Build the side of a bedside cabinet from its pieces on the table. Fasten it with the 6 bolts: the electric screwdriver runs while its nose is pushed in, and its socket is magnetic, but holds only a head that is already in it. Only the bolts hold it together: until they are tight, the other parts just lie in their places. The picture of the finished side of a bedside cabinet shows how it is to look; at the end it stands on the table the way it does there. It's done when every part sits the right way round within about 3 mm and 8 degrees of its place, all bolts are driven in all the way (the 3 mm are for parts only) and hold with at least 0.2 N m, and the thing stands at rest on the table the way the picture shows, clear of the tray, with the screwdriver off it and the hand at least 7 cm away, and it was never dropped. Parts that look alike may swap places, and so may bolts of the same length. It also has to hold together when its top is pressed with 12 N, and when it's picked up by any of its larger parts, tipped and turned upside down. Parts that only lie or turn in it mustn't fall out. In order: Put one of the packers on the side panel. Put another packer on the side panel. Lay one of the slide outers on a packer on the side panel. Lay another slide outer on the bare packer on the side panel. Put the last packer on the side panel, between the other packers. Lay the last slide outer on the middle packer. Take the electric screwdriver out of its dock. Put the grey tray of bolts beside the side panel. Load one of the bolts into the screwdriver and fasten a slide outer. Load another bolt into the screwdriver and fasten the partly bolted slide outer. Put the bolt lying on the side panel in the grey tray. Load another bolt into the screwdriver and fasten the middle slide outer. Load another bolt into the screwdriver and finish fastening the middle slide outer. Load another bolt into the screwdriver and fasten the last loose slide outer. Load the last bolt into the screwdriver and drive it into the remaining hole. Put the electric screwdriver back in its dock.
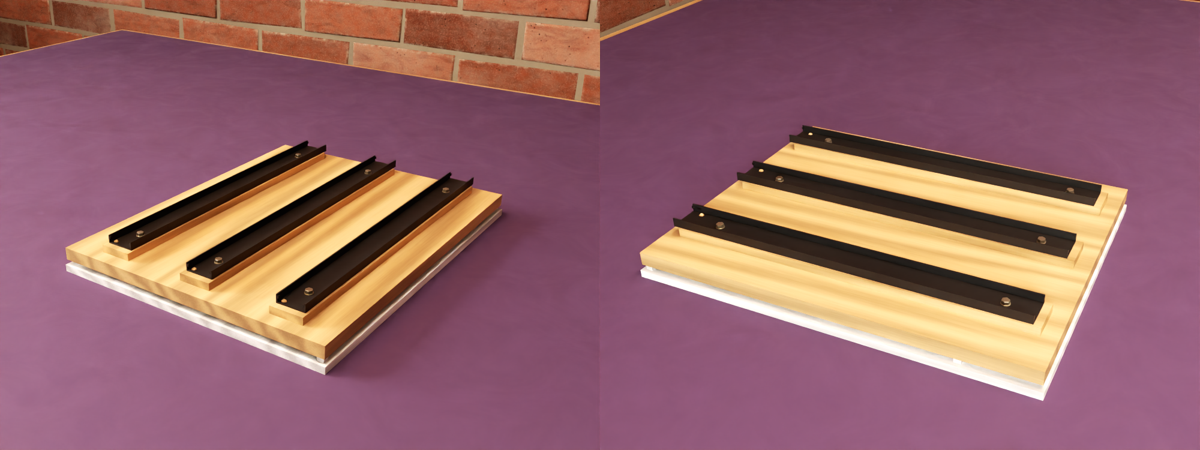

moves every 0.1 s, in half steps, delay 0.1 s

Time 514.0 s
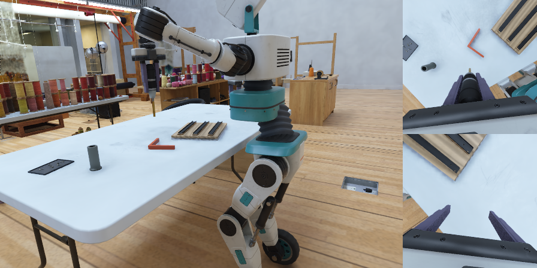C515 R552568686500600499474501597117e626497675 L448526538499600501584500554037e467469466

R472498492500494500500 L506496471500494500500 B472499527
R467496489502492501500 L507496465500492500500 B462499536
R464498490502492501500 L507496465500492500500 B454498543
R465500488499494502500 L506496466500494500500 B448498550
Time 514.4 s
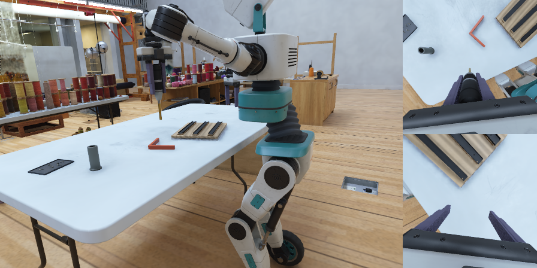C515 R545568677501600499463501593117e620498675 L460526518500600501577500564037e485471449

R471500487499494502500 L509496470499494502500 B442497556
R475500487502494501500 L508496475499494502500 B438497560
R481498489502496501500 L510496480500496500500 B435496562
R488500493500496500500 L507496488500496500500 B434496563
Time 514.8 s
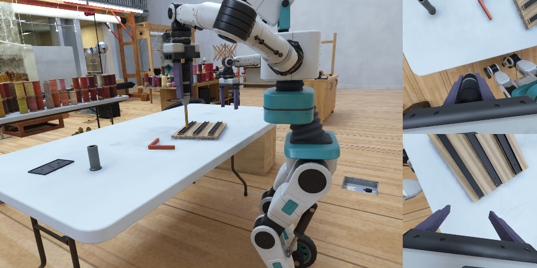C515 R540568655501600499443501582117e613498671 L492526481499600501561500579037e529474419

R493500496 L504496493 B434496563
B436496562
R501500503 L501498503 B439496559
R505502508499502502500 L497498510498502499500 B444497554
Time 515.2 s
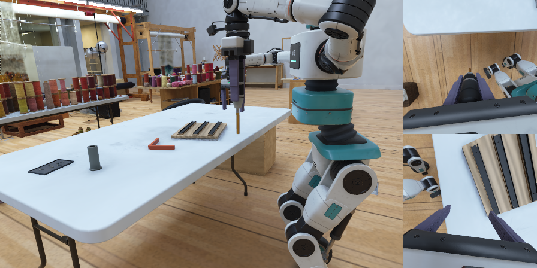C515 R544568632501600499427501569117e612498663 L534526452499600501543500590037e583476399

R511502513499504502500 L491498515498504499500 B450498548
R515502518500504500500 L485496517500504500500 B458498542
R518500520500504500500 L483498520500506500500 B466499534
R519502526500506500500 L479498523500506500500e479478515 B475500525
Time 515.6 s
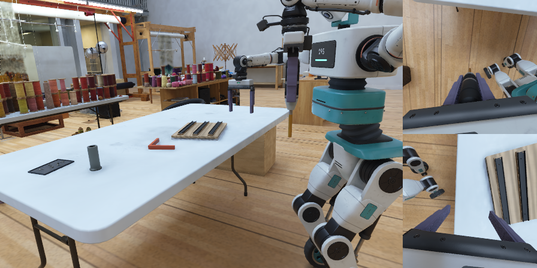C515 R554568619500600499419501558117e618498659 L567526439499600500531500595037e623474393

R522502530500508500500 L476498525501506498500 B484500515
R526502530500508500500 L473498528501508498500
R525502529498508499500 L475498529500508500500
R519502523499506497500 L480498521499506502500
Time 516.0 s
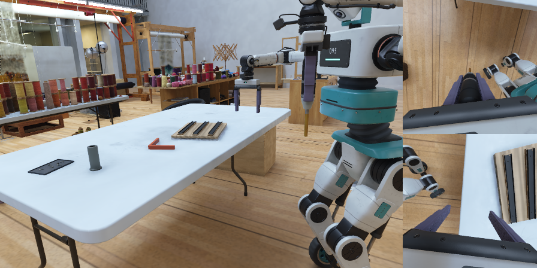C515 R562568621500600500419500559117e626498659 L575526440499600501531500595037e632470396

R512500512 L491498511500504500500
R505498503500502500500
hold
R501500503
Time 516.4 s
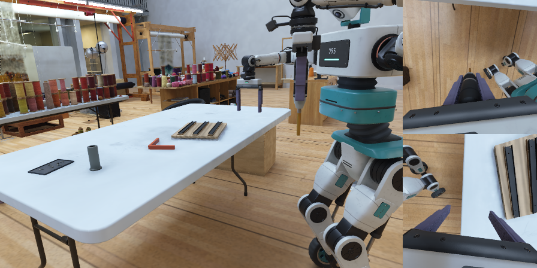C515 R564568624500600499421501561117e630498660 L572526443499600500534500594037e629468398

L499496502
R502500501
hold
R500500500
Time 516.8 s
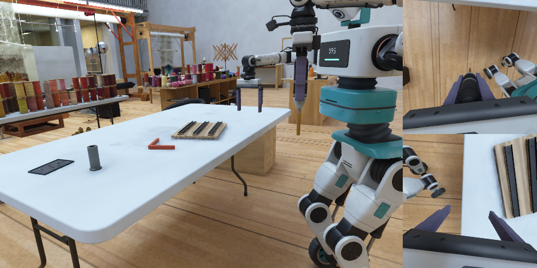C515 R565568624500600499421501561117e630498660 L572526444499600500534500594037e629468398

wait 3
B501500501
R497500498 L504496498 B506500507
R488500488500496500500 L509498489500496500500 B515500516
R478500478500494500500 L514500480500494500500 B525501526
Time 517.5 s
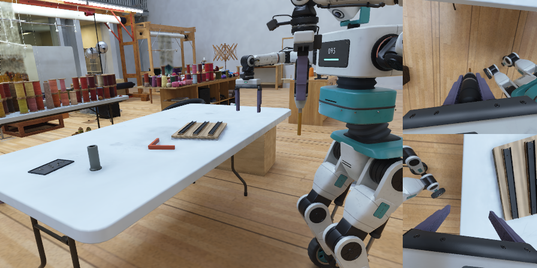C515 R561568622500600499420501560117e628498660 L572525442499600500532500595037e629468397

R473500472500492500500 L519500476501492498500 B534501536
R474500470500492500500 L523498477501492498500 B542502545
R475500471500492500500 L524498480500492500500 B549502552
R477500472500492500500 L523498481500492500500 B555503559
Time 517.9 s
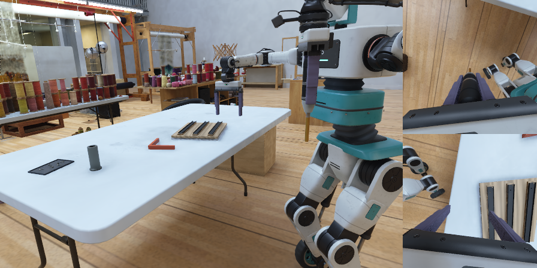C515 R529568600500600499411501545117e593498651 L572526425499600501515500599037e634472390

R482502475500494500500 L523498486499494497500 B560503564
R486500477500494500500 L518498490499496497500 B563504568
R490500482 L516498493500496500500 B566505571
R495500485502498501500 L513498494500496500500 B567505573
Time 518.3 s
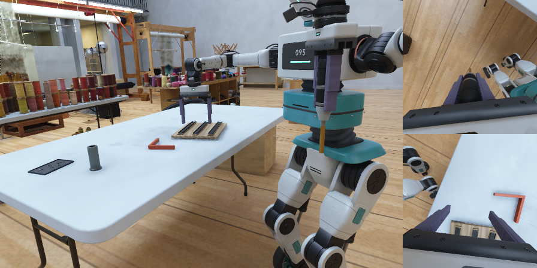C515 R487568560501600499402502521117e539498625 L572526401500600500490500600037e640474381

R497498489502498501500 L509498496 B567504572
B565504570
R502500504 L499496502 B562504567
R505500508 L496498500500502500500 B558504563
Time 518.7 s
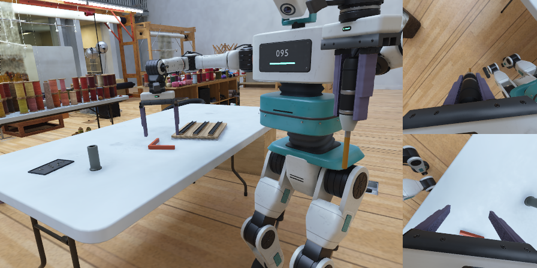C515 R452568508501600500400501495117e479498577 L575526375500600500465500594037e646476372

R503500514499502502500 L490498501 B553503557
R502500520499504502500 L483496501500504500500 B546502550
R502498527500506500500 L477496503499506502500 B539502543
R502498532500508500500 L476496502499506502500 B531501534
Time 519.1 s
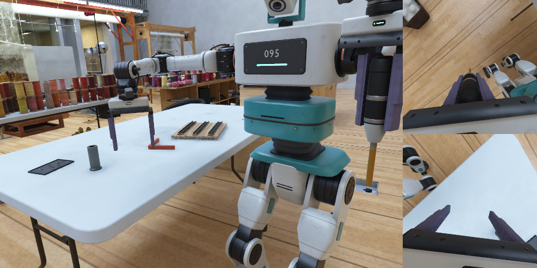C515 R437569477501600500401501483117e458498553 L575526360500600500454500589037e647474368

R503498534500508500500 L474496501500508500500 B522500524
R498500541498508499500 L467496504500508500500 B513500514
R499500544498508499500 L465496504497508501500
R501500540500508500500 L468496502497508501500
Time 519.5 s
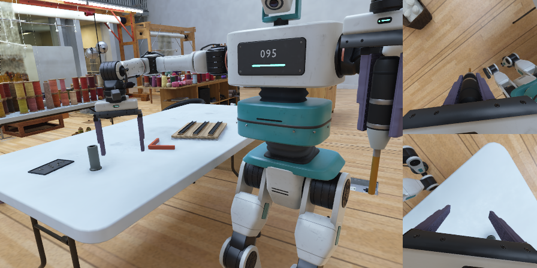C515 R432568469501600500402501483117e449498542 L571526354499600500453499588037e644472364

R500500531500506500500 L476496502500506500500
R500500516 L485496502500504500500e488488500
R499500506500502500500
hold
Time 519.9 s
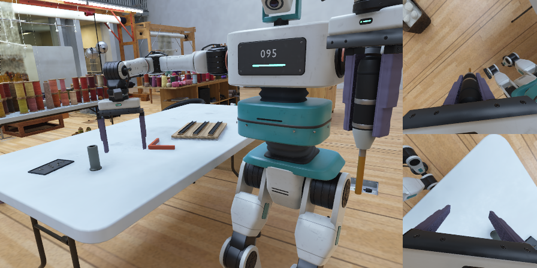C515 R432568475501600499401501486117e453498548 L566526354500600500457500590037e639469362

hold
R500500500
hold
L500498500
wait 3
